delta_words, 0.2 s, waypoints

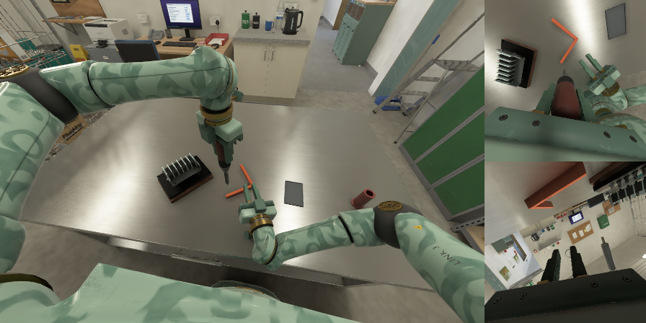R 26 499 299, -21 7 97, -96 -20 -20, 20. L -53 333 307, 0 100 0, 72 0 -69, 37. Base. Head 10 50. Camera 626, 0 77 64, 100 0 0

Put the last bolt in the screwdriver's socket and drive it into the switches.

R right 33 up 13 away 13 tipnear 7 cw 8 tipleft 10 L left 39 down 2 away 9 cw 14 close 10
